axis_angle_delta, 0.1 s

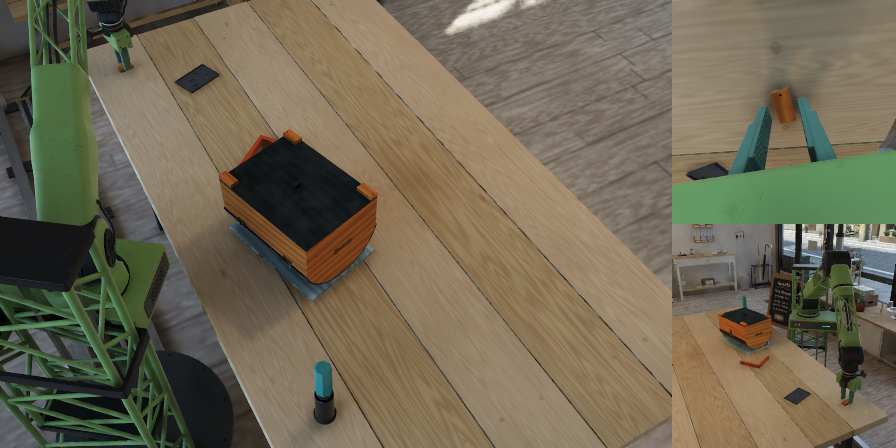R 922 257 14, 0 0 -100, 69 72 0, 35. Base. Camera -706 -661 1368, 63 10 -77, 15 -99 -1

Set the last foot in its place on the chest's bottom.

position: 0.0 0.1 -0.8; rotation: 0.30 -0.94 0.15 0.2
